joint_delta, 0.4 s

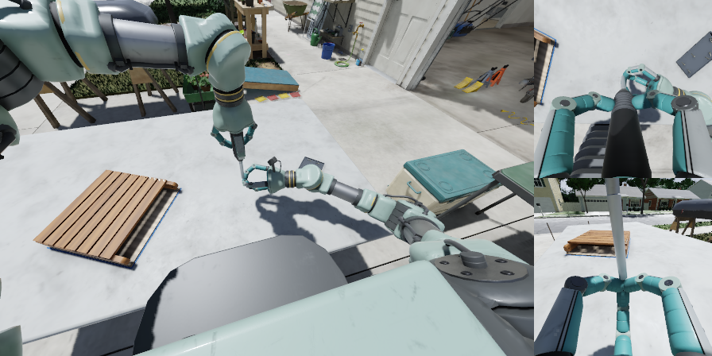R joints 31 42 -51 103 -69 30 -138, 498 -42 867, 33 93 -14, 79 -36 -50, 0, tips 0 -7 133, 6 4 133, -6 4 132. L joints 116 6 -105 90 -98 92 -7, 487 -42 1024, 11 0 -99, 51 -86 6, 28, tips 0 22 133, 16 -11 132, -22 -11 132. Torso joints 326. Base. Head -15 50. Camera 99 -22 1356, 61 -16 -77, -26 -97 0

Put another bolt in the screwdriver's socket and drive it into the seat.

R498501502500502502497501t500504497i496497496m505497497 L461516508383567543465485t500483487i483513486m518512488 B500500500 E501500
